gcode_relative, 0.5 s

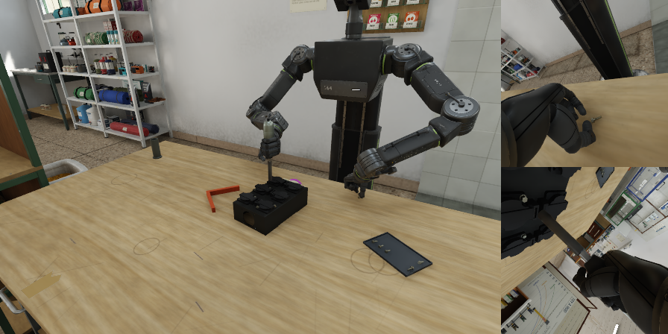R 632 -79 218, 96 -25 -11, 24 96 -16, 0, tips 30 53 86, 16 29 61, 4 26 63, -7 22 59, -18 23 58. L 369 173 16, -5 5 -100, 70 71 0, 4, tips 14 -27 91, 15 -52 92, 6 -36 62, -9 -34 55, -18 -32 50. Base. Camera 1338 426 577, -72 -55 -42, -59 81 -5

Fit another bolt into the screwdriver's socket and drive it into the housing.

T1 M100 (middle) 1.1 0.1 0.1
T1 M100 (ring) 1.1 0.2 1.0
T1 M100 (little) 1.1 0.0 0.0
T2 G91 G1 X-5.1 Y4.8 Z-9.2 A-0.1 B0.0 C-0.7 S3.8
